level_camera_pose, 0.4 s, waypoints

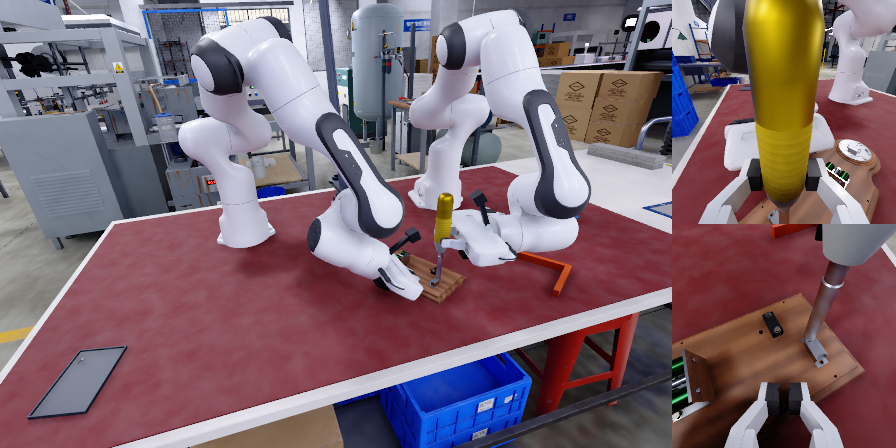R 156 488 686, 79 57 23, 27 0 -96, 8. L 223 380 677, -100 -1 -1, -1 0 100, 33. Camera 519, -2 44 90, 100 6 0
R539622422579557523527500404008 L556595419400499499499500600033

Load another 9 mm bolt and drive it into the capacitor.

R536620421578558522527500404005 L556593419400499499499500600000
